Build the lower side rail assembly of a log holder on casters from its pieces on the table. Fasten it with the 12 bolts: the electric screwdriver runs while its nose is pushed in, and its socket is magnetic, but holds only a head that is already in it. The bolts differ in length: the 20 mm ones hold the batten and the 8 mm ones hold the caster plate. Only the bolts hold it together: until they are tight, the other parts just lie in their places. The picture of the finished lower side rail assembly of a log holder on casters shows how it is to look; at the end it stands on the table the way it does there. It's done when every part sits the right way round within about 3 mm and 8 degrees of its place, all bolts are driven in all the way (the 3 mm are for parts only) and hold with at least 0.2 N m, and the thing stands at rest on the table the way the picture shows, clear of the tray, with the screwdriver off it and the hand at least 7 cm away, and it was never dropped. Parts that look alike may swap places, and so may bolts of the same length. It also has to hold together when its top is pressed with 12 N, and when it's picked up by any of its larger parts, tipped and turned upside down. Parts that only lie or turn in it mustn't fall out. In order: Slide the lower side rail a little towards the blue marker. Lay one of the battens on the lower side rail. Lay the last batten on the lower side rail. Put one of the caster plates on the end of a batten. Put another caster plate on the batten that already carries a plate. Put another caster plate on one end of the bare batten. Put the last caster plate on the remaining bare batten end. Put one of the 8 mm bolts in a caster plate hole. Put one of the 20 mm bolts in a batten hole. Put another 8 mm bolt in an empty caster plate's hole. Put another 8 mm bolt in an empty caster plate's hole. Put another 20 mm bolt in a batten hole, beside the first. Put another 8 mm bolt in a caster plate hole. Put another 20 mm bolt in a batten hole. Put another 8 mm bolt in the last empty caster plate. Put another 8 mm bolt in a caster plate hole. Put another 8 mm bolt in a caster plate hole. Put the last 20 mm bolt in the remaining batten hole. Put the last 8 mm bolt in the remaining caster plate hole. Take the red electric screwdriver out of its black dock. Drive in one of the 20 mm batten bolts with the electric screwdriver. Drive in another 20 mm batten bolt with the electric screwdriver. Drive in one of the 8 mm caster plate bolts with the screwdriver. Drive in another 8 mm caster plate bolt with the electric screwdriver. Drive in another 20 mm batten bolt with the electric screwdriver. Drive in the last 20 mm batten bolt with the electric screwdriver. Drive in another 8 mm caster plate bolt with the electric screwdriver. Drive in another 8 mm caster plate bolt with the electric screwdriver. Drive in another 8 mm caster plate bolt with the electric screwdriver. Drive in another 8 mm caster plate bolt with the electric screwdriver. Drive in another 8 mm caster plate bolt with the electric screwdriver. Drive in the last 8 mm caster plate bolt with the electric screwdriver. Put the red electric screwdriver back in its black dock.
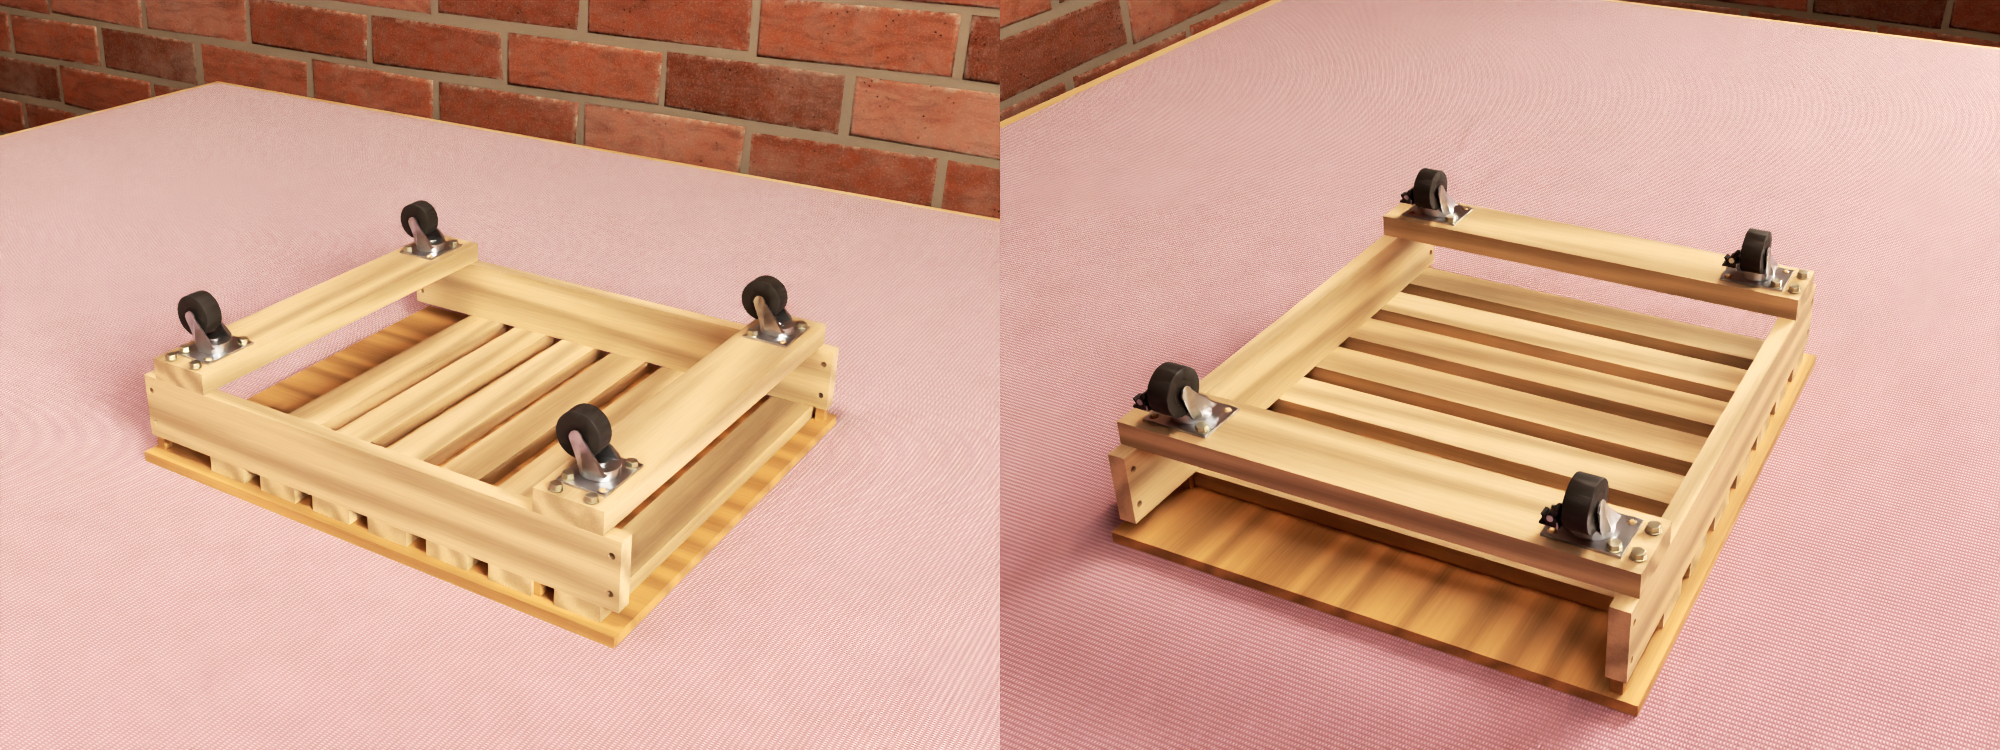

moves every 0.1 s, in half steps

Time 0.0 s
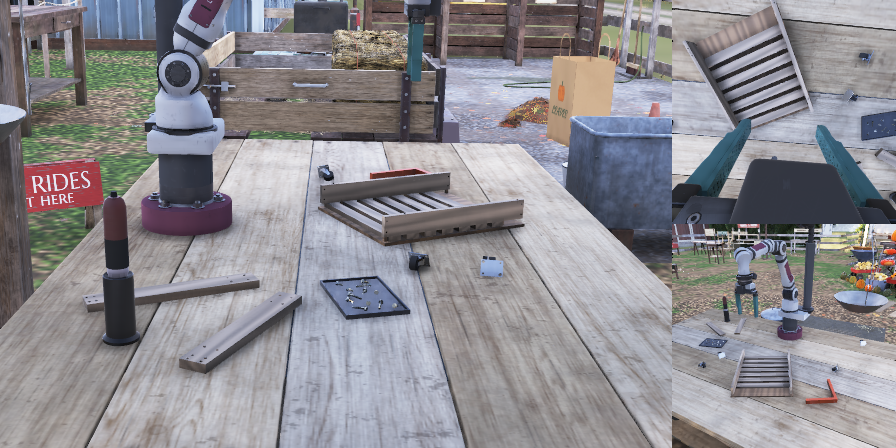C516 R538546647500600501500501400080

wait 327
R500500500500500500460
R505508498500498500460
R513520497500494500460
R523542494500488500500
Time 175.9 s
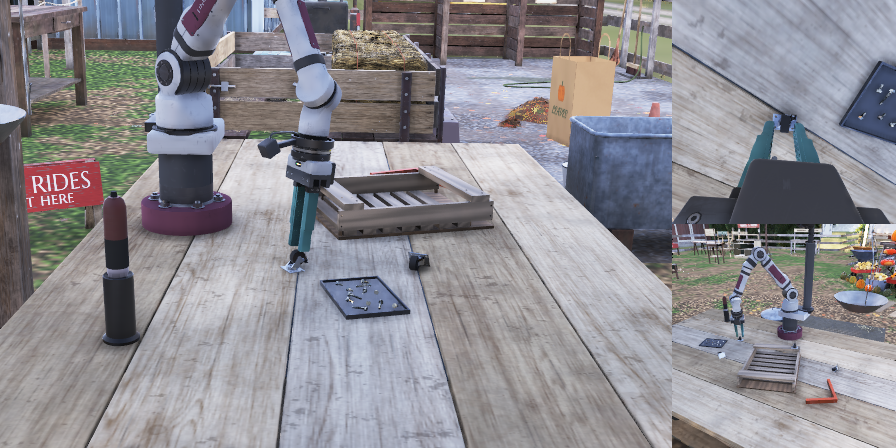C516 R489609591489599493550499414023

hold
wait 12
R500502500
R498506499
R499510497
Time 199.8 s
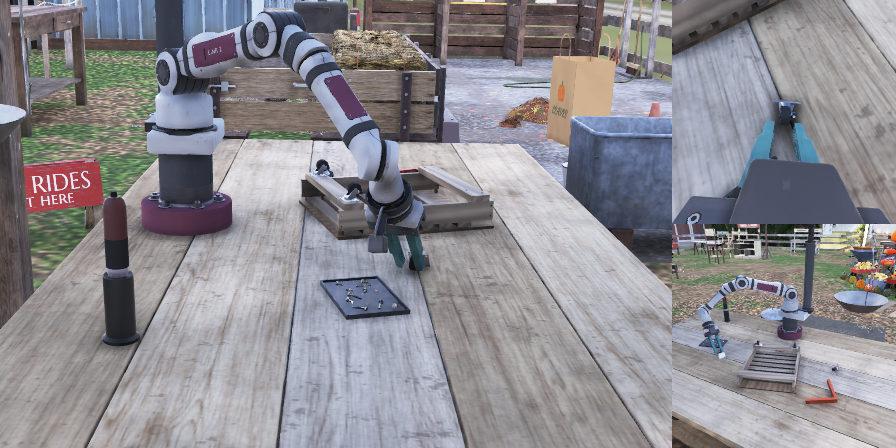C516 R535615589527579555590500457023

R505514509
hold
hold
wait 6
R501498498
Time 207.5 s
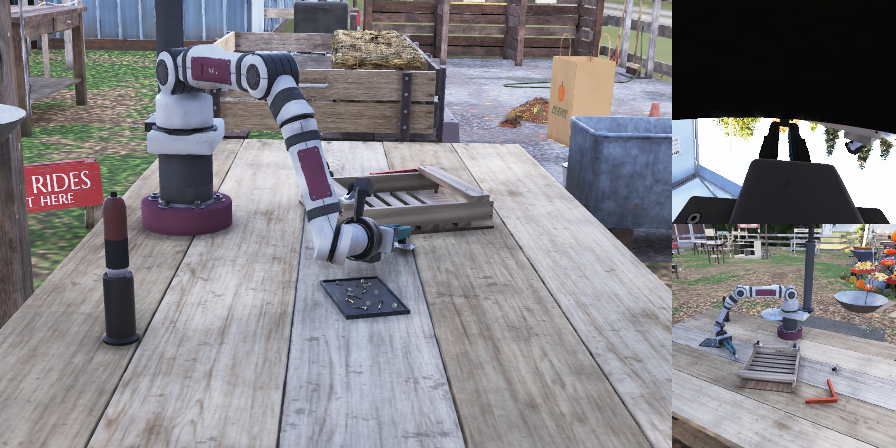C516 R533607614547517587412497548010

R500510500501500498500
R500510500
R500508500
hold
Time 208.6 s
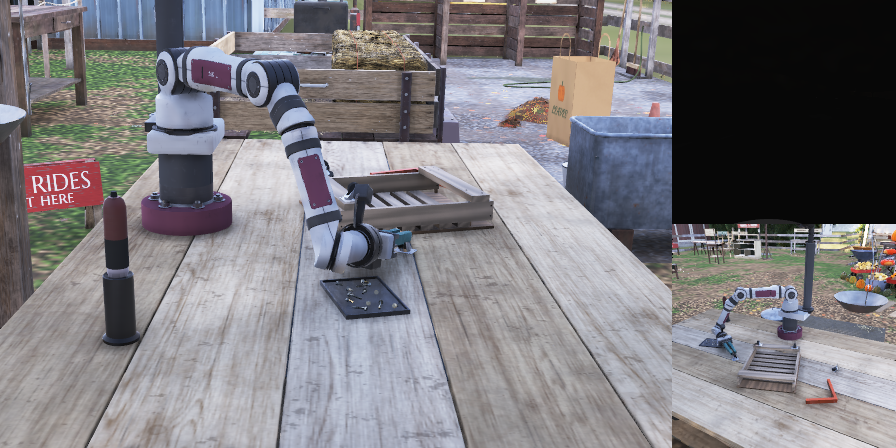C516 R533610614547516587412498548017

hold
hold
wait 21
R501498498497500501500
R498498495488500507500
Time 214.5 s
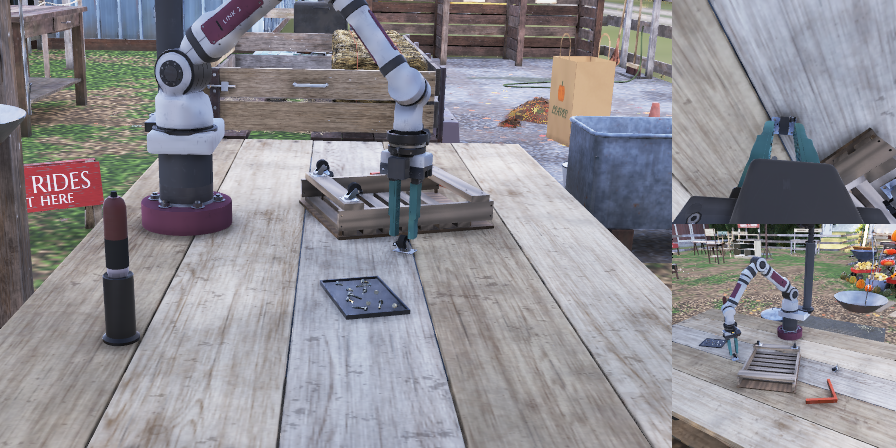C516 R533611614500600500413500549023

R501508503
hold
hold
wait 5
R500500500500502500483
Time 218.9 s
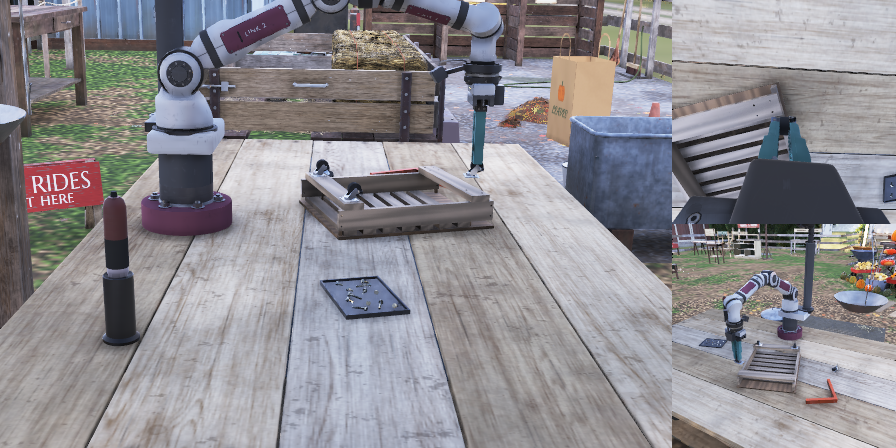C516 R569586652500600496497496400011

R519502552502442501500
R512530539500456500500
R507542521500474500500
R502536510
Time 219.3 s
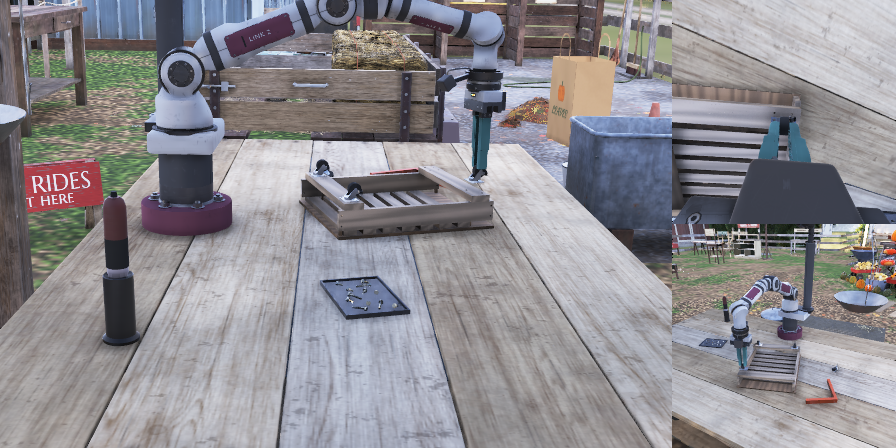C516 R572590660501600497530497405011

R501522503
R500508500
R500502500
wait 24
R500502500
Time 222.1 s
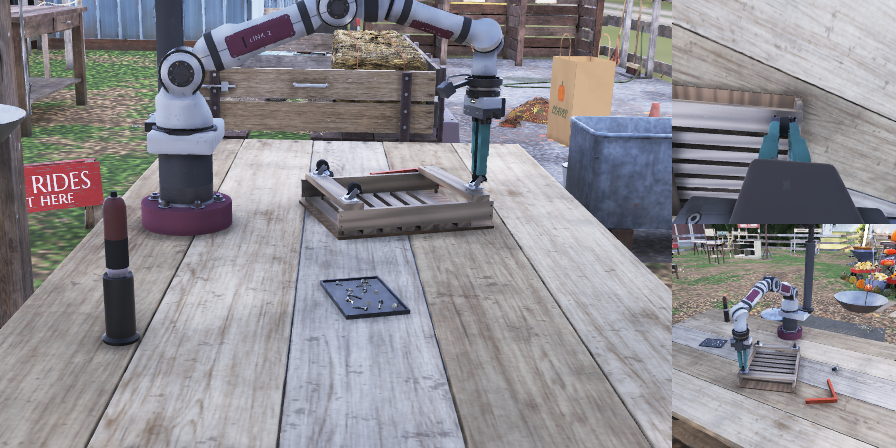C516 R572593661501600497531497405011

R503504499
R501508498503500499500
R499508497503502499500
R500506500
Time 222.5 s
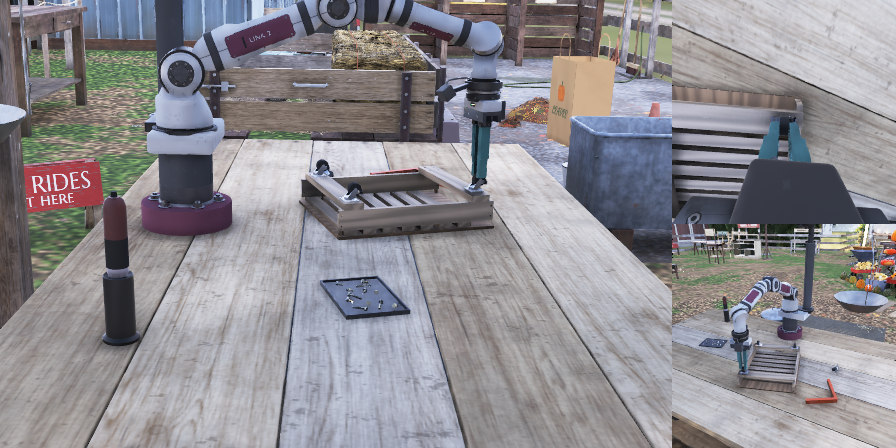C516 R572594660501600498530498405011

R500502500
hold
hold
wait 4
R502500501
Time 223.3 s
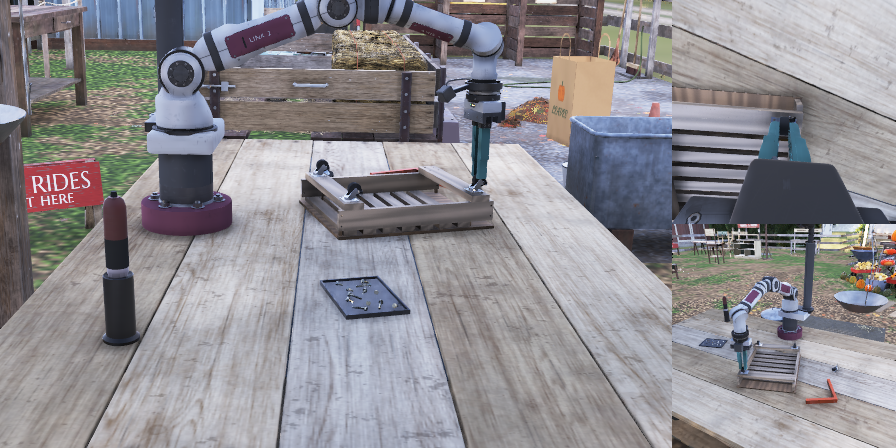C516 R572595660501600498530498405011

hold
hold
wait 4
R499504502
R499506502
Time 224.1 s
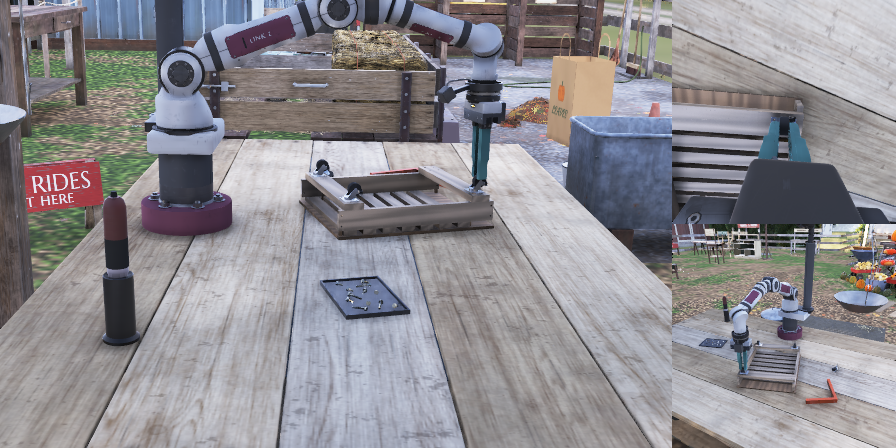C516 R572595661501600498530498405011

hold
R500502500
hold
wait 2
R500502500500500500515
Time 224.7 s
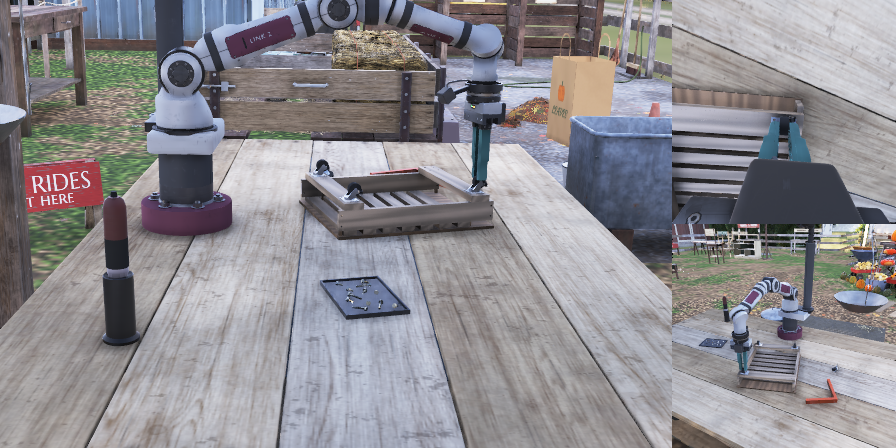C516 R572595661501600498530498405011

R500502500500500500509
hold
hold
hold
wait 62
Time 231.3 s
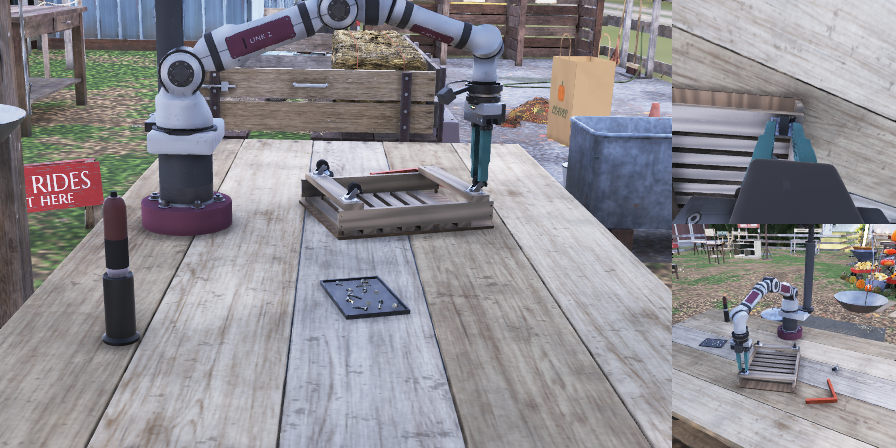C516 R572596661501600498530498405020

R500496500
R499484502
R495472506497498501500
R482472518490492506500
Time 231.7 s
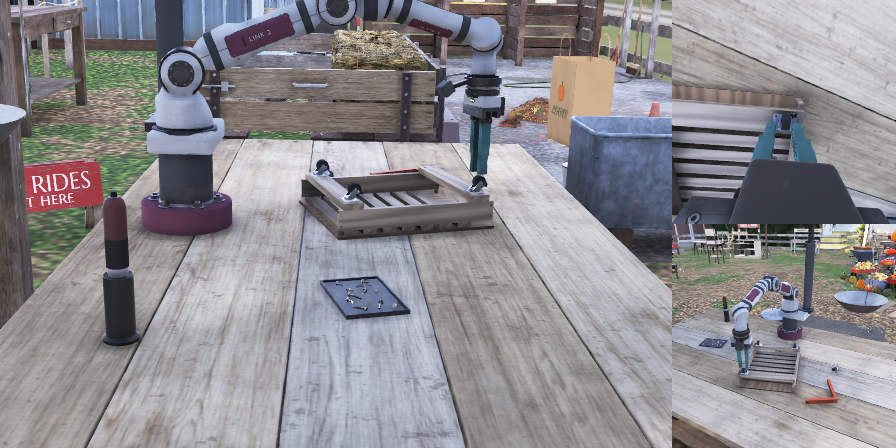C516 R571592662501600496531496405020

R465480534479486510493
R446494551467476513500
R432502562457466515500
R426506564452460512500
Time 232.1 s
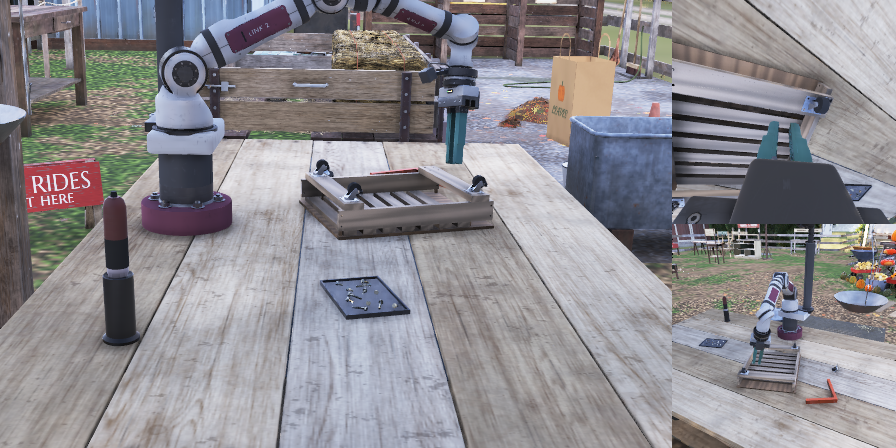C516 R559590672496596471550477417013

R428508560451456509500
R429510559451450505500
R432510558451446500500
R441510560453442497500
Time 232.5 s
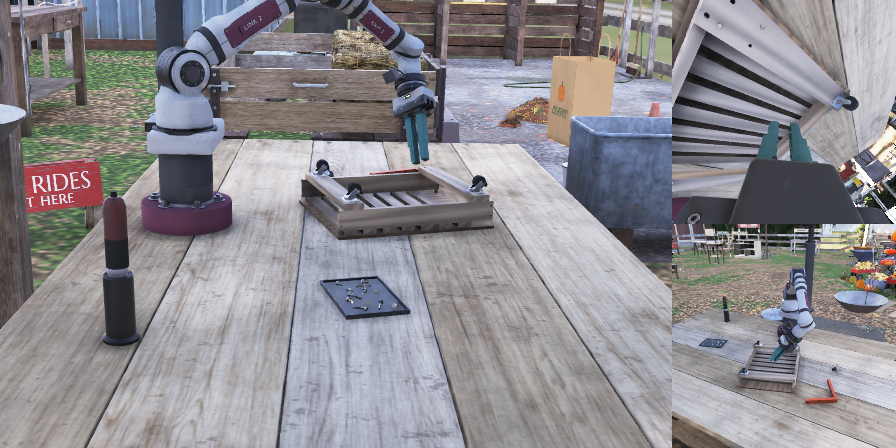C516 R545592684513579440575452454013

R449510564458442495500
R453508568463440493500
R456506572467438490500
R456508576470436488500
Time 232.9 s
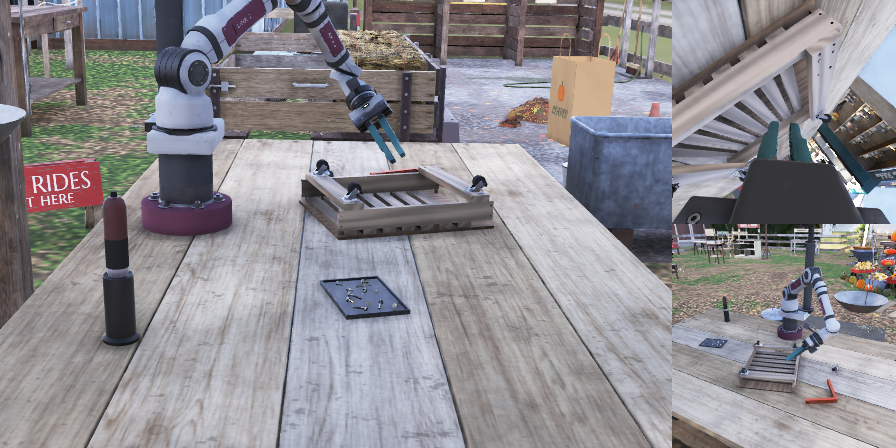C516 R536594697543560433581441499013

R453510582474434489500
R447510585478432491500
R442512587479434492500
R434512588483434494500
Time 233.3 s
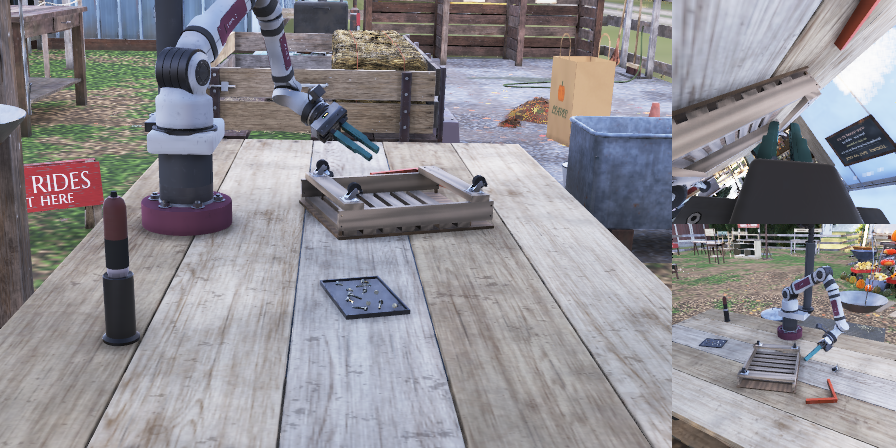C516 R525595715577544454563439547013

R429512585484434497500
R422512582486436497500
R414512576487438498500
R407512566488440501500
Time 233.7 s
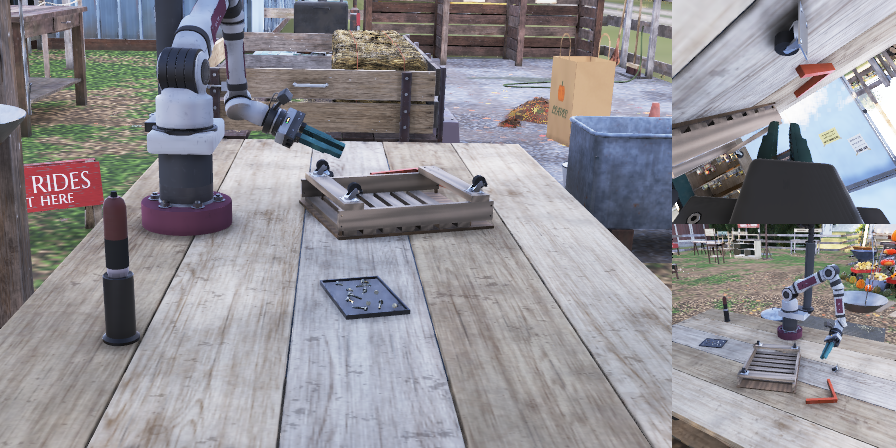C516 R508598732592538491530444577013

R401512556489442504500
R399514546488442505500
R411518536488448505500
R447532527493466505500
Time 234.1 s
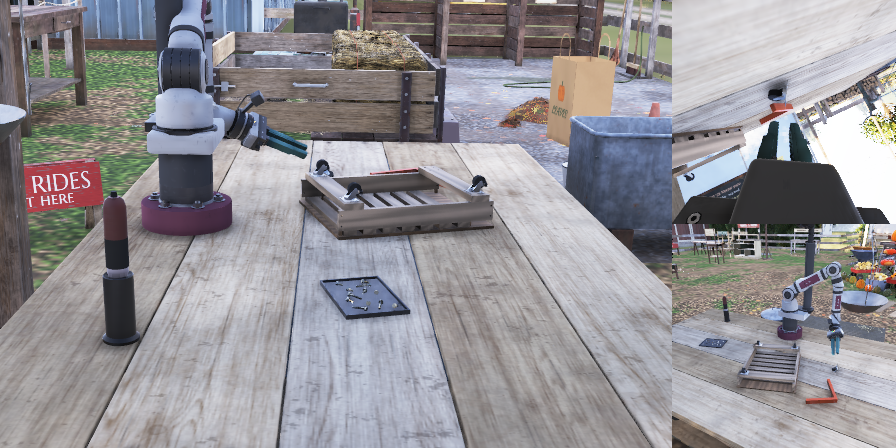C516 R485602743586541529493452588013

R484542519496482503500
R513532515
R523518511
R517506506
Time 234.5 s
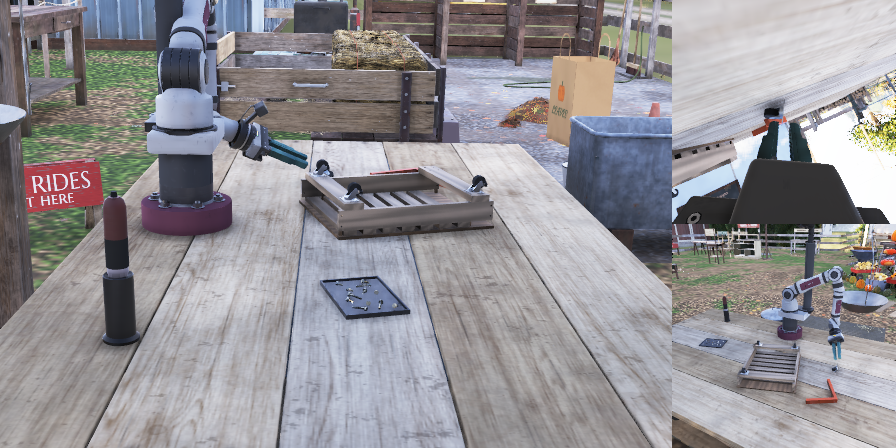C516 R488608747585542533490453588013

hold
hold
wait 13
R504504500
R513508502
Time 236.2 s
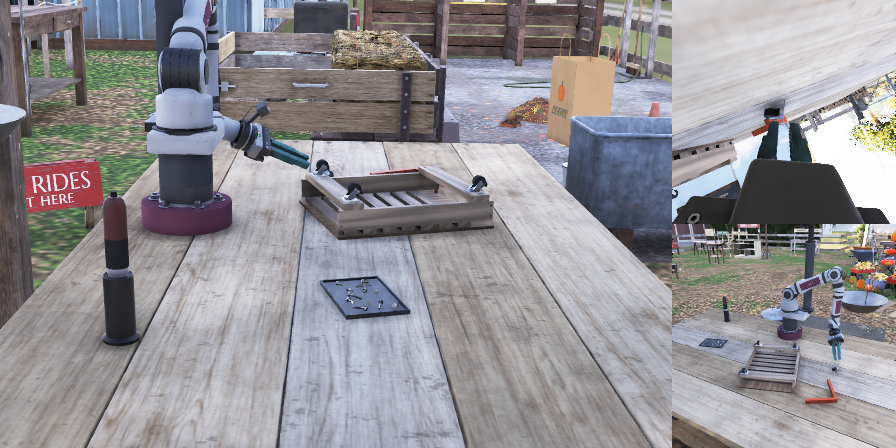C516 R488608746585542533490453588013

R522510506
R526510506
R523510507
R519510507
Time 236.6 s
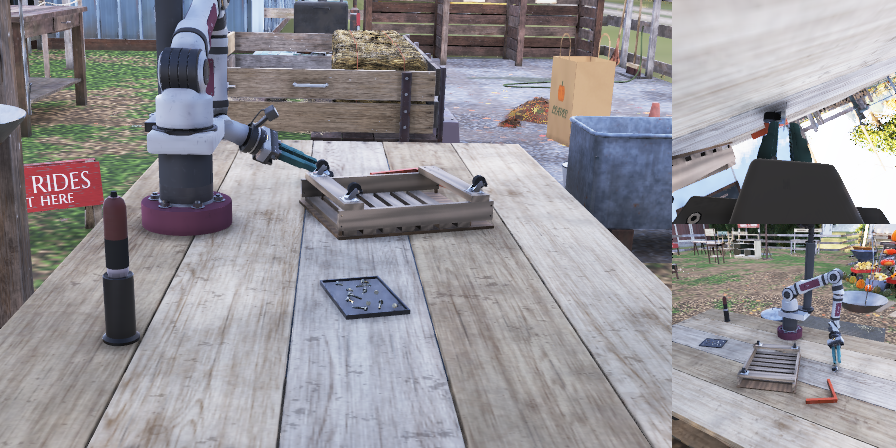C516 R493610748585542532490453588013

R511508505
R505502503
hold
hold
